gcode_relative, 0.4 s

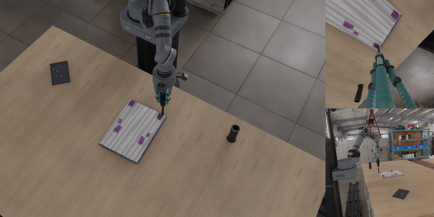R 436 368 159, 2 0 -100, -21 -98 0, 30. Base. Camera 1207 813 1475, -46 -27 -84, -52 85 2

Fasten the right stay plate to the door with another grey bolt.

G91 G1 X0.4 Y-0.1 Z30.7 A0.0 B0.0 C0.0 S9.8
